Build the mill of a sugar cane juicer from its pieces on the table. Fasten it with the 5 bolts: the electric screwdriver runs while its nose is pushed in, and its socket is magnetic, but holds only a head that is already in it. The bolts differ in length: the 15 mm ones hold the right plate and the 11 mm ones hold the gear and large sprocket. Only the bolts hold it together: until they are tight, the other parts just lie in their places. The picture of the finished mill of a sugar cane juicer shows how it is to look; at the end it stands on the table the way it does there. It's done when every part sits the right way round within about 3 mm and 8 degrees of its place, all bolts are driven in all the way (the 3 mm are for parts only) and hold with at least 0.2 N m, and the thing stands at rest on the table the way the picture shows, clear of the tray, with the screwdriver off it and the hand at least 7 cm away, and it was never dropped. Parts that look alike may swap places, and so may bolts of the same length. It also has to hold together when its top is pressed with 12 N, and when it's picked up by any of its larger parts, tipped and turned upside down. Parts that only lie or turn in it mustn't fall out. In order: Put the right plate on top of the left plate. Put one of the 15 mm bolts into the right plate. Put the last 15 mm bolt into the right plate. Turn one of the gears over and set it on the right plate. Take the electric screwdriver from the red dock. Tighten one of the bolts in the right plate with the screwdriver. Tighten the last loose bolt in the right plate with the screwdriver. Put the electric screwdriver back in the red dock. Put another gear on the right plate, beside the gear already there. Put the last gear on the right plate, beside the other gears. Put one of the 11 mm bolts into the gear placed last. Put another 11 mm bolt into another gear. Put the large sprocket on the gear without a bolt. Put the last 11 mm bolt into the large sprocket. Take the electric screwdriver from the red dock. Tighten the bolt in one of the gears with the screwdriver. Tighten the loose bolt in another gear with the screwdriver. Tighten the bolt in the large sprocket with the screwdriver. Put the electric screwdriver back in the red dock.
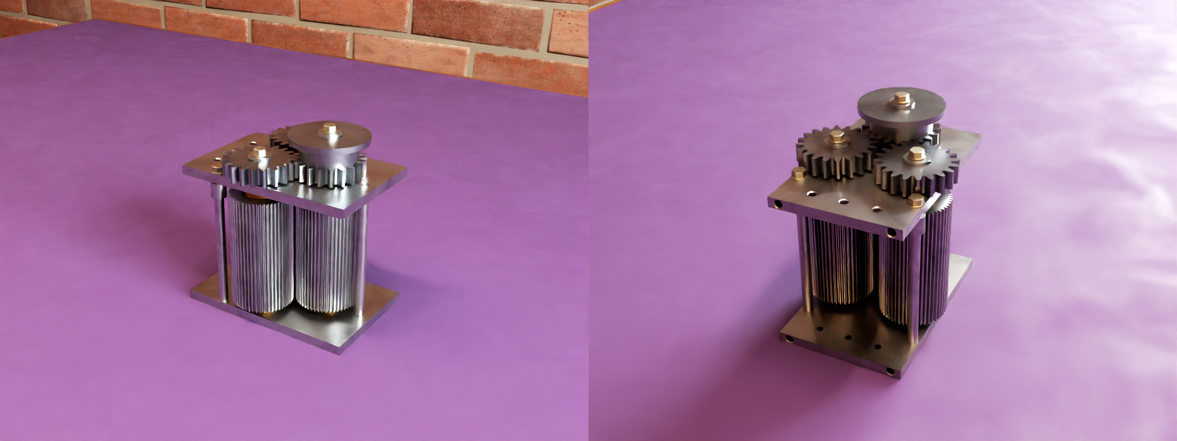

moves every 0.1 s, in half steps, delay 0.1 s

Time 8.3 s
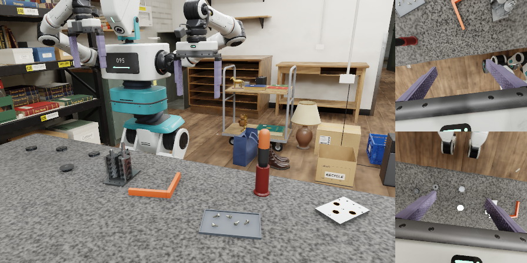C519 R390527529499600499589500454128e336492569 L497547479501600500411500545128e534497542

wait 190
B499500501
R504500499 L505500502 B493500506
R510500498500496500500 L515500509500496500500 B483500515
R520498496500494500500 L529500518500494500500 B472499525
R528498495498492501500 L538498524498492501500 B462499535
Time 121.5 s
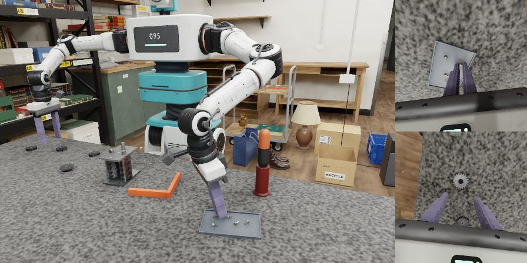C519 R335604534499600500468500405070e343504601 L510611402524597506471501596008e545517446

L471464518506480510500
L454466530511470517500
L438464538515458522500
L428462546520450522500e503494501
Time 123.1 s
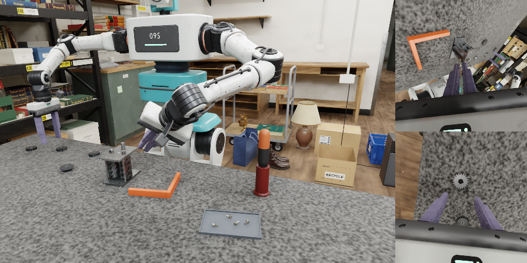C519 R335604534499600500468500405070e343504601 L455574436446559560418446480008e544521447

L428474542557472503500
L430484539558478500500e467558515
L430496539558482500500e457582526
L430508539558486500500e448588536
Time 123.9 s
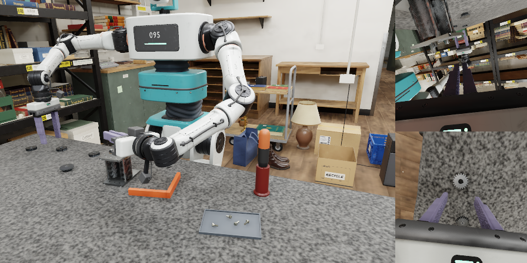C519 R335604534499600500468500405070e342503601 L425571455427501568432491427008e526548458

L477522518511500500500
L487518512e484512513
hold
hold
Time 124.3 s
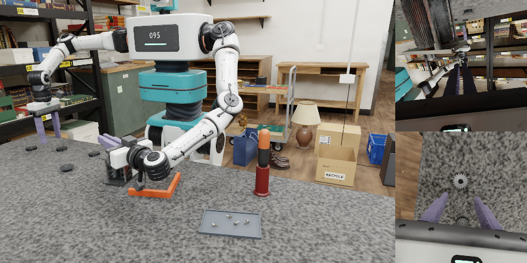C519 R335604534499600500468500405070e342504601 L419575459427493568432499426008e519553462

hold
hold
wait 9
L500504500
L500512500
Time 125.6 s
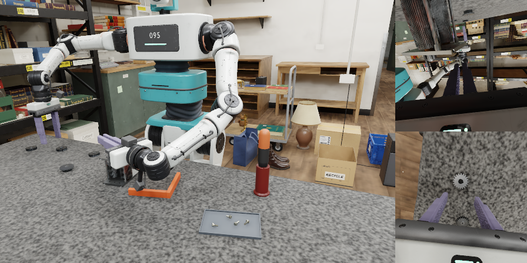C519 R335604534499600500468500405070e342504601 L419575459427493568432499426008e519553462

L499522503
L499526503
L500526500
L500522500499500498500
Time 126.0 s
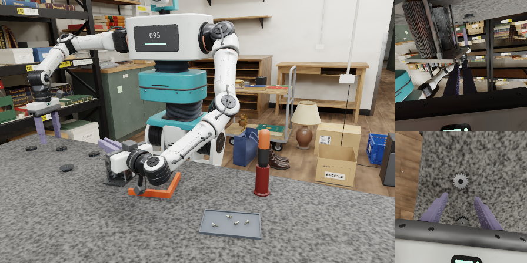C519 R335604534499600500468500405070e342504601 L419579459427493568432499426008e516554463

L500520500
L500514500
L499508498
hold
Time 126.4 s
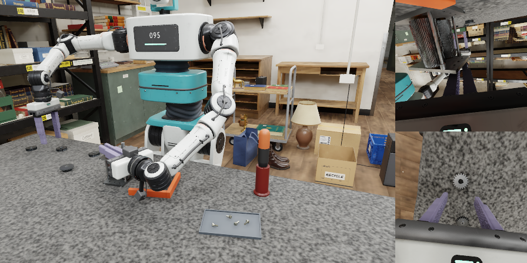C519 R335604534499600500468500405070e342504601 L419583459427494568432500426008e513554463

L502504499
hold
L501506502
hold
L498506501
hold
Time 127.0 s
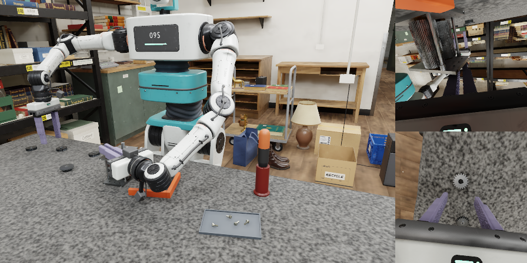C519 R335604534499600500468500405070e342504601 L419583459427493568432499426008e513554463

L499508498
hold
L502508499
L500510500
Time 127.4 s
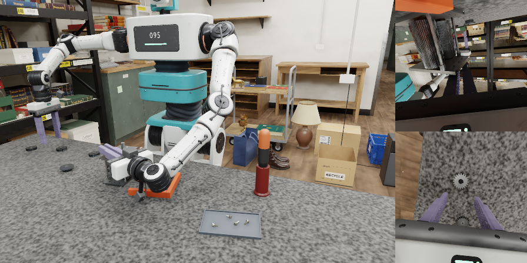C519 R335604534499600500468500405070e342504601 L419583459427493568432499427008e511554463

hold
L498512501
hold
L498514501
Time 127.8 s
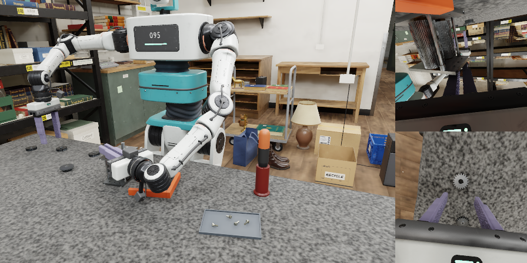C519 R335604534499600500468500405070e342504601 L419583459427492568432499427008e511554463

hold
hold
hold
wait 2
L498508501
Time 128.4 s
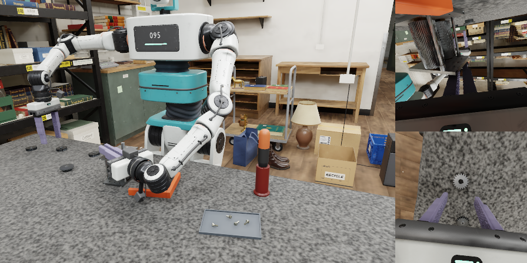C519 R335604534499600500468500405070e342504601 L419583459427492568432499427008e511554463

L500500500
L500498500
L501498502
L499500503
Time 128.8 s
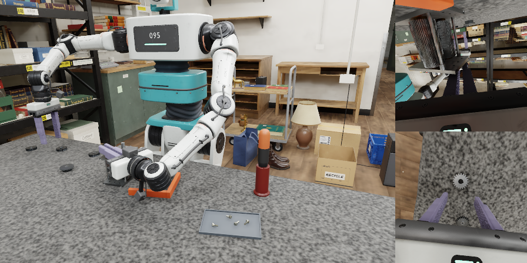C519 R335604534499600500468500405070e342504601 L419583459427494568432500426008e513554463

L498502501
L500502500
L502502499
L503502501
L501504502
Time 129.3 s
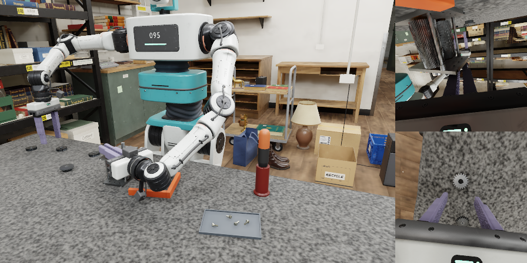C519 R335604534499600500468500405070e342504601 L419583459427494568432499426008e513554463

hold
L498504501
L498506501
hold
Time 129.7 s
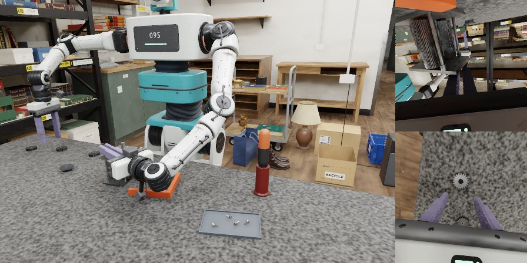C519 R335604534499600500468500405070e342504601 L419583459427493568432499426008e513554464

hold
L500508500
hold
hold
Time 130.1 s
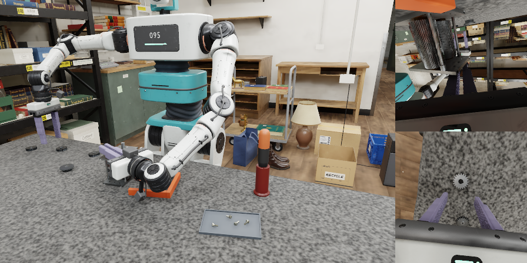C519 R335604534499600500468500405070e342504601 L419583459427493568432499426008e512554464

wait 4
L501506502
L501500502
L498498501
L497498499
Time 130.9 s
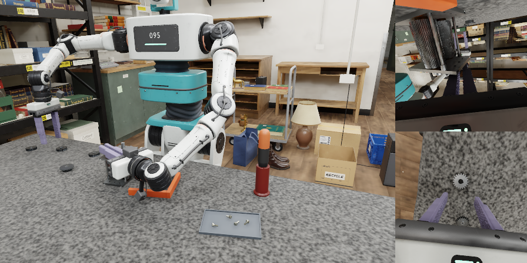C519 R335604534499600500468500405070e342504601 L419583459427494568432500426008e513555464

hold
L497502499
hold
L500500500
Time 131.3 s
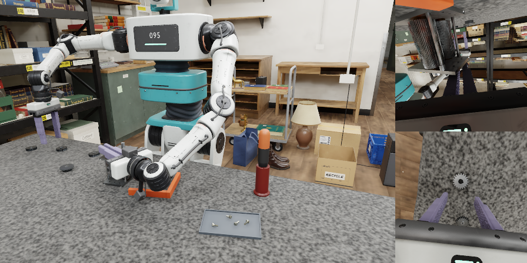C519 R335604534499600500468500405070e342504601 L418583459427494568432499426008e513554464

hold
L500502500
L498504501
hold
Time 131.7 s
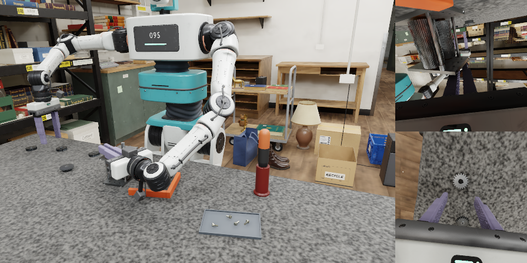C519 R335604534499600500468500405070e342504601 L418583459427494568432499426008e513554464

L499504498
L501506497
hold
R500500500
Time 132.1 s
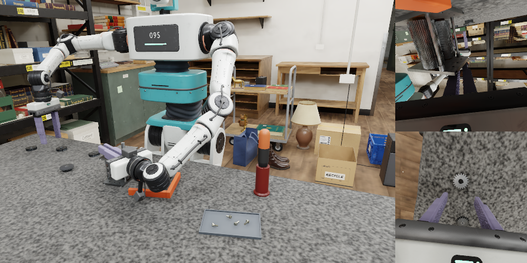C519 R335604534499600500468500405070e342504601 L418583459427493568432499427008e511554464

L500508500
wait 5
L500506500
L500502500
L502498499
L504498500
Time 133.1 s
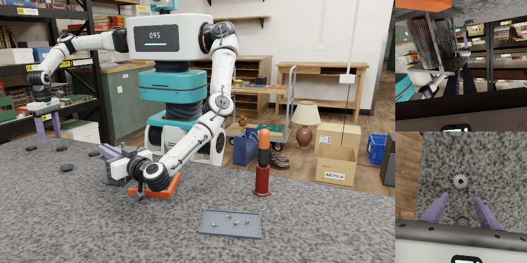C519 R335604534499600500468500405070e342504601 L418583459427494568432499426008e512554464

L506498500
L504500499
L500502500
hold
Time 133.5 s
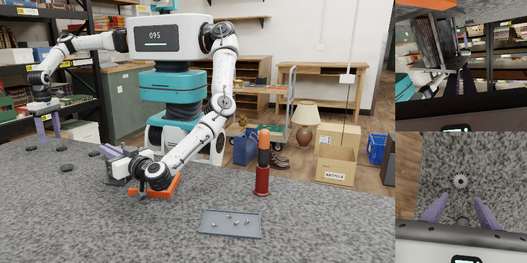C519 R335604534499600500468500405070e343504601 L419583459427494568432500426008e514555464

L501502502
L500502500
hold
L500502500
hold
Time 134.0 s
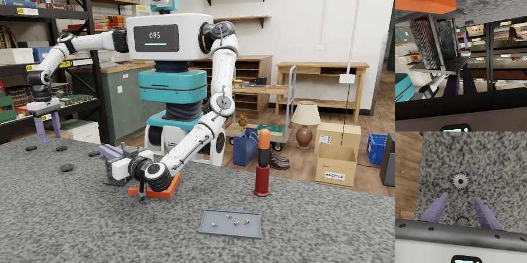C519 R335604534499600500468500405070e343504601 L419584459427494568432499426008e513555464

L502502499
hold
L500502500
hold
hold
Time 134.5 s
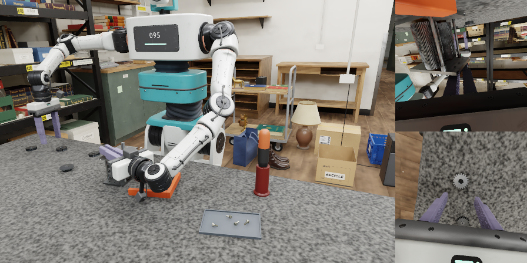C519 R335604534499600500468500405070e342504601 L419584459427494568432499426008e513555464

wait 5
L500502500
L500504500500500500514
L500502500500500500504
hold
L500500500
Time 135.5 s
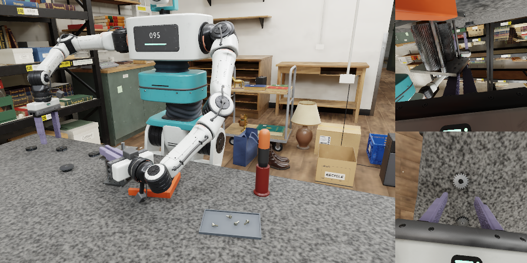C519 R335604534499600500468500405070e342504601 L419584459427494568432499426008e512554464

hold
hold
hold
hold
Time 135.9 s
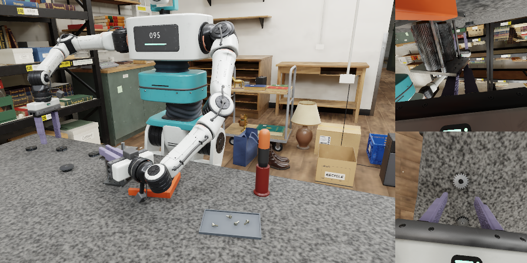C519 R335604534499600500468500405070e342504601 L419585459427494568432499426012e512554464

hold
hold
hold
hold
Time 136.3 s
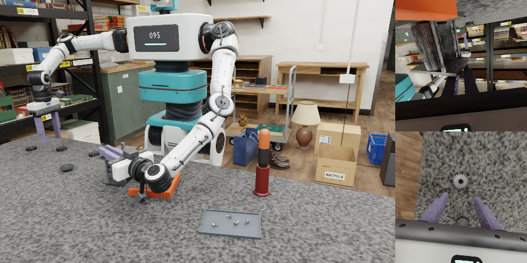C519 R335604534499600500468500405070e342504601 L419585459427494568432499426012e512554464

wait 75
Le500494496
Le503488490
Le504486488
Le504488488
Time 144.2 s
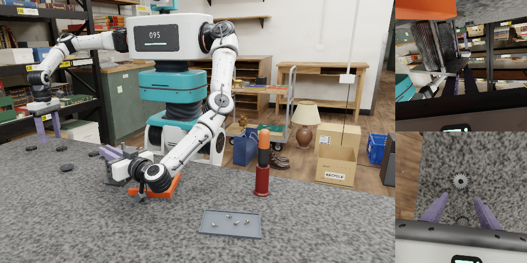C519 R335604534499600500468500405070e342503601 L419585459427494568432499426012e512553463

Le503486486
hold
Le501492493
hold
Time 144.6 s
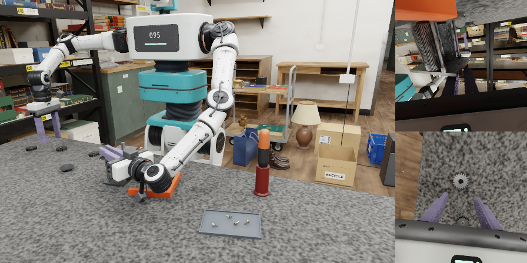C519 R335604534499600500468500405070e342504601 L419585459427494568432500426012e513551460

hold
hold
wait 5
L505490496
L510476492502500499500
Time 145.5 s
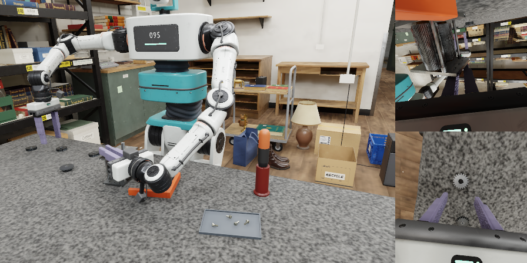C519 R335604534499600500468500405070e342504601 L419584459427494568432500426012e513550460

L521472483501500493500e540496492
L533476476501500482505
L549488467502498469500e562484488
L563502457502498456503e562478488
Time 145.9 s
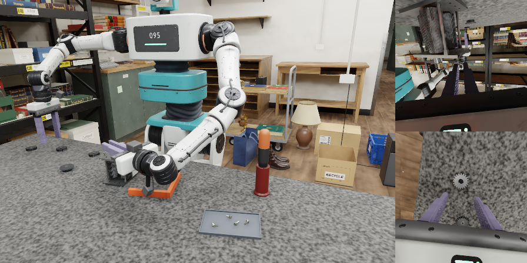C519 R335604534499600500468500405070e342504601 L425579455426500567433507426012e521548457

L576510448502496445500
L583512443502492441503
L586510441504488440500
L587510443504484440500
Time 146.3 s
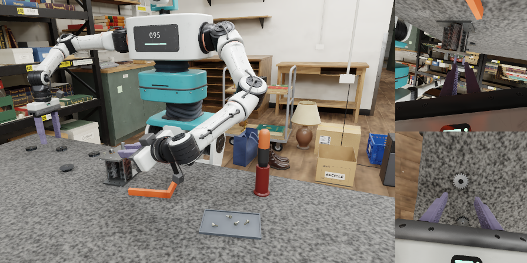C519 R335604534499600500468500405070e342504601 L442581443429530564445534423015e536540453

L587514443500482442500
L588516441498480442500
L588518441498476442504
L588522441496472443500
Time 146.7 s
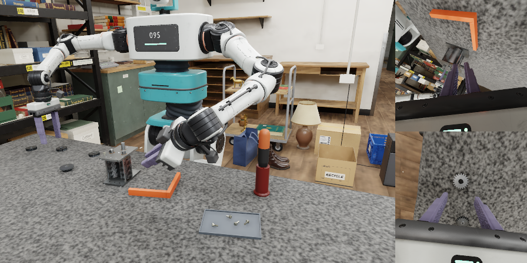C519 R335604534499600500468500405070e342504601 L461583430440559554477552418020e546528450

L590526440493470447497e526456496
L590530440492468449500
L590534440489466453500
L590536440488464453507
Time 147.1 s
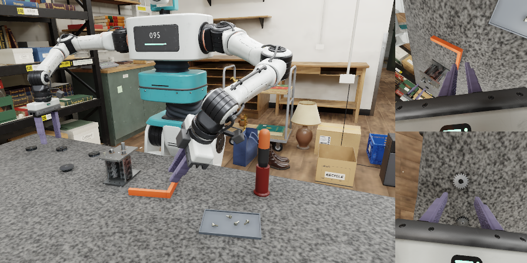C519 R335604534499600500468500405070e342504601 L480590417458582538518549415020e552519449

L590534440486462454500
L587532439483460457500
L580530446481464464500e512482502
L570526454484470470500
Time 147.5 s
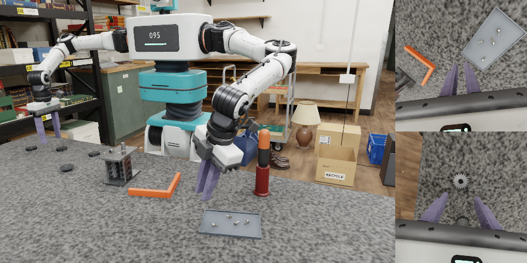C519 R335604534499600500468500405070e342504601 L499597404479596518556527421017e555516450

L556522462486474476500e503474497
L525520481491484484500e490452487
Re501500502 L508508493495494493500e480436482
L518500491495494493500e478430487
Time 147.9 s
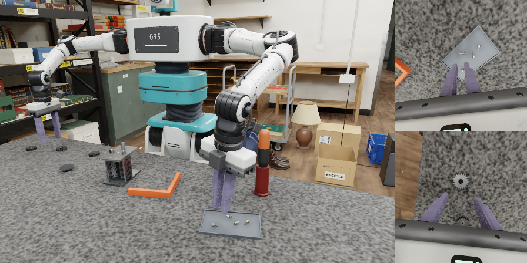C519 R335604534499600501468500405070e343505601 L508602397491599508570512430017e555509449

Re499492496 L525502488495492493500e479442491
L520506492496494495500e482464492
L515504494496494495500e485474495
L512502493497494497500e483478494
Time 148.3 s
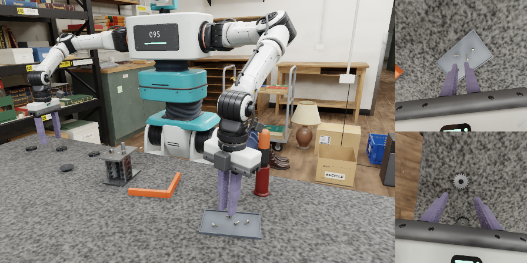C519 R335604534499600501468500405070e342503600 L512602395495600504574507433017e551498447

L512506493499496496500e481482495
L511502491496496495500e481480495
L512512493496496495500
L510524492499496496500
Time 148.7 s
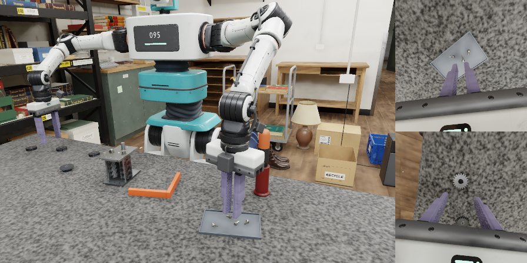C519 R335604534499600500468500405070e342504601 L515604393498600501577502436017e547493445

L509522494e484510493
L504512499
hold
hold
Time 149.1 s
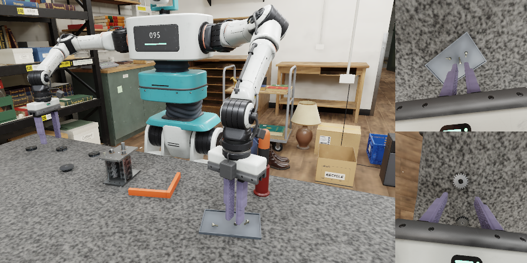C519 R335604534499600500468500405070e342504601 L516607392499600501578501437017e544494445

hold
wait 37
L500506500500498500500
L500514500
L500520500500498500500
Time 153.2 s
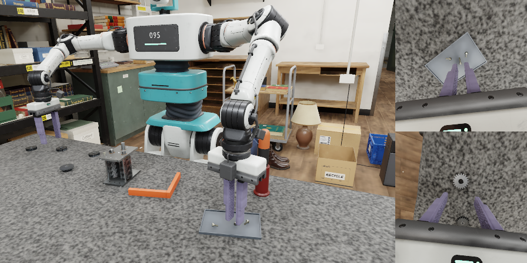C519 R335604534499600500468500405070e343504601 L516608393499600501578501437017e544495445

L500522500
L500518500497498499500
L498512501
L498506501500500500500
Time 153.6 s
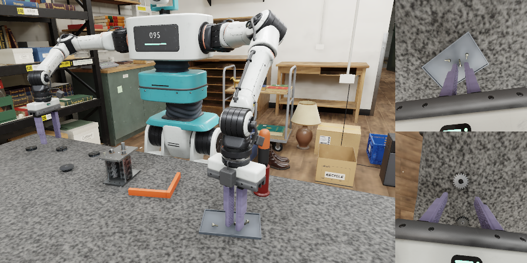C519 R335604534499600500468500405070e343504601 L516612393499600500579501438017e543497444

L500502500
hold
L500502500500500500483
hold
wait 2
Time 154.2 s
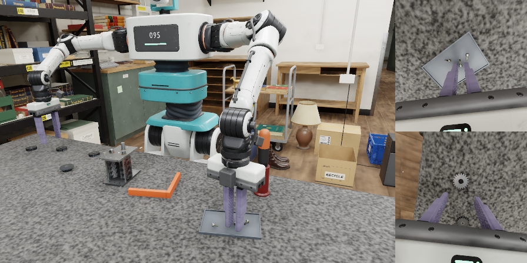C519 R335604534499600500468500405070e343504601 L516612393499600500579501438017e543498444

hold
hold
hold
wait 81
L500492500
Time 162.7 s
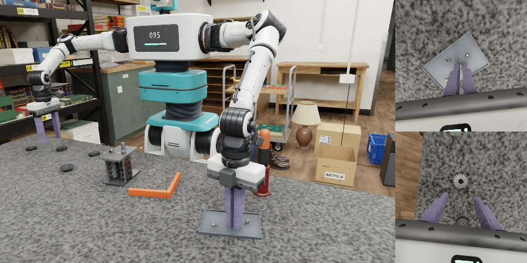C519 R335604534499600500468500405070e343504601 L516612393499600500579501438008e543498444

L498474501503502501500
L486462508506508504500
L469464519510518509500
L451472533515530516500e517514504
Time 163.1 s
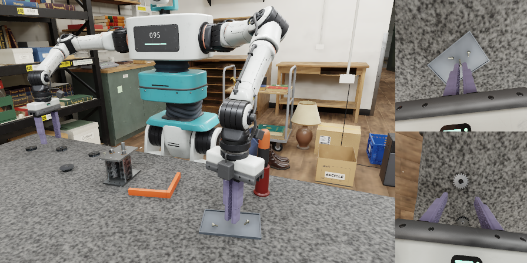C519 R335604534499600500468500405070e343504601 L514606394497600503576504435008e544495445

Re500498500 L430472541521540524500e516536502
L422470547525546529500
L419468550524548533500
L414470554522550539500
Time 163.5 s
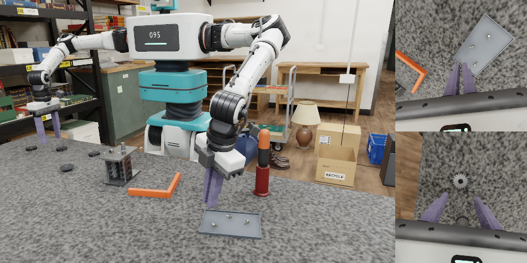C519 R335603534499600500468500405070e342503601 L499600403483596522549528417008e546500445

L414468554519548542500
L415468556516546545500
L415466556514544546500
L412466555513542549500
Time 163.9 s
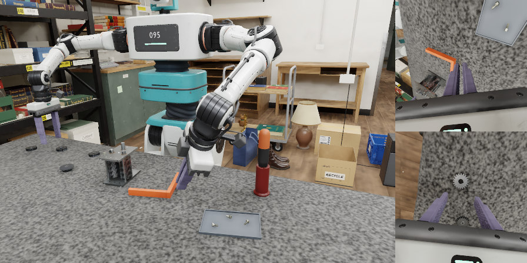C519 R335604534499600500468500405070e342504601 L481592416466583544505548412008e541506444

L411466553510540552500
L411466553509536555500e467550503
L413466552507534555500
L415466552505530556500e458558508
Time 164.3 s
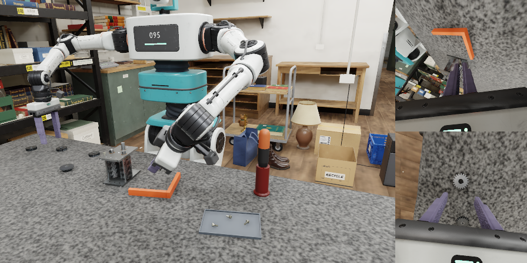C519 R335604534499600500468500405070e342504601 L462585427452563562461547421008e534515443

L416464549504526559500
L420464547503522561500e452554515
L419462546501520562500
L428466542501516556500e445546518
